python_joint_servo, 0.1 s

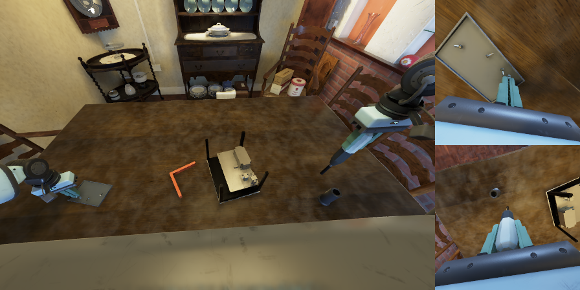R joints 107 79 -81 113 -86 99 -147, 393 -427 304, 0 0 -100, -2 100 0, 33. L joints 82 69 -100 67 95 -56 21, 423 595 15, 0 0 -100, -40 92 0, 2. Torso joints 477. Base. Camera 142 -5 633, 64 -4 -77, -6 -100 0
right.servo_j([1.874, 1.383, -1.410, 1.980, -1.502, 1.726, -2.557])
right.gripper.move(0.033)
left.servo_j([1.436, 1.210, -1.746, 1.174, 1.657, -0.977, 0.362])
left.gripper.move(0.002)
torso.move(0.477)
base.move(0.000, 0.000, 0.000)

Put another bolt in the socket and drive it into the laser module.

right.servo_j([1.876, 1.382, -1.408, 1.980, -1.501, 1.729, -2.555])
right.gripper.move(0.023)
left.servo_j([1.438, 1.212, -1.745, 1.177, 1.657, -0.979, 0.362])
left.gripper.move(0.000)
